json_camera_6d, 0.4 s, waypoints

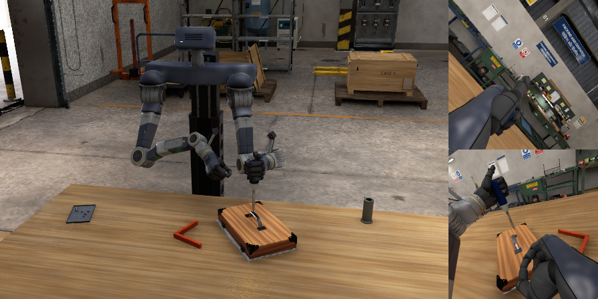R 30 113 1920, 80 61 3, -21 32 -92, 0, tips 18 39 105, 20 50 107, 7 45 62, -10 43 56, -22 42 51. L 52 56 1636, -94 5 -35, -35 -21 91, 0, tips 65 -96 79, 21 -41 77, 5 -38 76, -11 -37 75, -29 -47 76. Base. Camera 946, -1 -93 -35
{"right": {"position": [0.030, 0.113, 1.920], "rotation": [0.568, -0.728, -0.384, -0.213, 0.321, -0.923], "gripper": 0.000, "thumb": [0.018, 0.039, 0.105], "index": [0.020, 0.050, 0.107], "middle": [0.007, 0.045, 0.062], "ring": [-0.010, 0.043, 0.056], "little": [-0.022, 0.042, 0.051]}, "left": {"position": [0.052, 0.056, 1.636], "rotation": [0.028, -0.976, -0.217, -0.348, -0.213, 0.913], "gripper": 0.000, "thumb": [0.065, -0.096, 0.079], "index": [0.021, -0.041, 0.077], "middle": [0.005, -0.038, 0.076], "ring": [-0.011, -0.037, 0.075], "little": [-0.029, -0.047, 0.076]}, "base": [0.000, 0.000, 0.000]}

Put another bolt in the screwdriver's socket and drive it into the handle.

{"right": {"position": [0.082, 0.104, 1.925], "rotation": [0.566, -0.662, -0.492, -0.412, 0.290, -0.864], "gripper": 0.000, "thumb": [0.018, 0.043, 0.103], "index": [0.020, 0.048, 0.105], "middle": [0.007, 0.045, 0.063], "ring": [-0.010, 0.043, 0.055], "little": [-0.021, 0.041, 0.051]}, "left": {"position": [0.092, 0.091, 1.627], "rotation": [0.020, -0.976, -0.217, -0.348, -0.210, 0.914], "gripper": 0.000, "thumb": [0.064, -0.096, 0.079], "index": [0.021, -0.042, 0.072], "middle": [0.005, -0.040, 0.070], "ring": [-0.011, -0.039, 0.070], "little": [-0.029, -0.047, 0.075]}, "base": [0.000, 0.000, 0.000]}
